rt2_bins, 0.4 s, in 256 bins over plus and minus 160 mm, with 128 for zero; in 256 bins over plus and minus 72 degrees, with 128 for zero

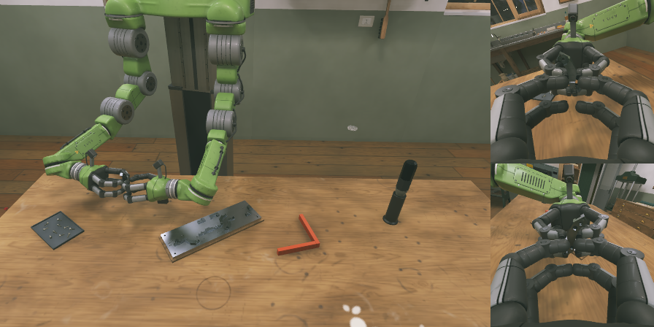R 524 -2 126, 5 99 -12, 97 -2 24, 3, tips 18 -10 131, 18 10 131, -18 6 129, -18 -6 129. L 523 5 127, 4 -99 -12, -97 -1 -25, 10, tips 18 14 129, 18 -12 128, -18 -12 129, -18 12 128. Base. Camera 1163 556 717, -81 -21 -55, -26 96 1

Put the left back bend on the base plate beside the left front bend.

0 128 128 128 128 128 128 255 128 128 128 128 128 128 128 128 128 128 128 128 128 126 128 128 128 128 223 128 128 127 128 128 128 128 128 128 128 128 128 128 128 128
